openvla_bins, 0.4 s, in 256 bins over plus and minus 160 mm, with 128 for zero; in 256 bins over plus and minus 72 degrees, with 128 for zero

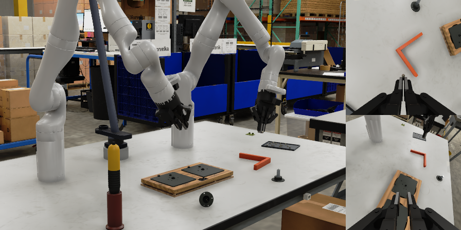R 27 28 1579, 39 63 67, 90 -12 -41, 15. L 360 48 1925, -18 97 -15, -90 -23 -36, 2. Camera 1275, 1 -98 -18

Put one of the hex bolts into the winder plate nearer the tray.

173 127 169 131 131 134 35 84 124 81 107 171 125 0
